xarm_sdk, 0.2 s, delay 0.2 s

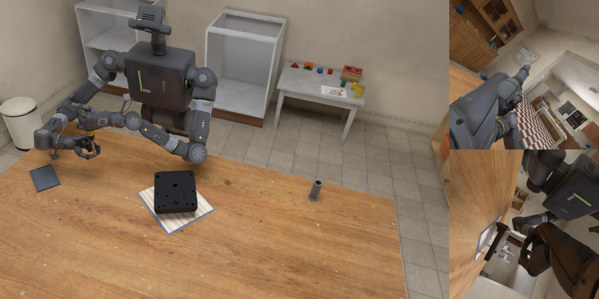R 430 -114 159, 34 92 -20, -94 35 0, 0, tips 18 40 107, 19 52 108, 7 45 63, -10 43 56, -22 42 51. L 418 -177 369, -8 -99 12, -98 6 -19, 0, tips 66 -95 79, 21 -34 65, 6 -30 59, -11 -27 54, -29 -43 71. Base. Camera 1317 625 1126, -75 -17 -65, -27 96 7
right.set_servo_cartesian([430.0, -114.2, 158.6, 178.9, 78.7, -111.6])
right.set_gripper_position(0)
right.move_thumb(17.7, 39.8, 106.8)
right.move_index(19.1, 51.6, 108.2)
right.move_middle(6.6, 44.6, 62.5)
right.move_ring(-9.9, 42.5, 55.9)
right.move_little(-21.9, 41.6, 50.7)
left.set_servo_cartesian([418.4, -177.3, 369.3, -59.2, -77.0, 145.0])
left.set_gripper_position(0)
left.move_thumb(65.6, -95.1, 79.3)
left.move_index(21.4, -34.2, 64.6)
left.move_middle(5.5, -30.2, 59.0)
left.move_ring(-11.1, -26.8, 53.6)
left.move_little(-28.7, -43.0, 71.4)
base.move(0.0, 0.0, 0.0)

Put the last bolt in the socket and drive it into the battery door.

right.set_servo_cartesian([429.8, -114.9, 161.3, 179.0, 78.7, -111.5])
right.move_thumb(19.1, 54.9, 97.6)
right.move_index(23.1, 35.8, 96.0)
right.move_middle(6.6, 44.7, 62.4)
right.move_ring(-10.3, 43.2, 56.3)
right.move_little(-21.6, 41.6, 50.7)
left.set_servo_cartesian([418.3, -177.3, 369.8, -60.6, -77.2, 146.3])
left.set_gripper_position(5)
left.move_thumb(63.9, -95.7, 79.5)
left.move_index(21.5, -34.9, 62.1)
left.move_middle(5.5, -32.7, 57.5)
left.move_ring(-11.4, -28.5, 51.0)
left.move_little(-28.8, -42.7, 69.8)
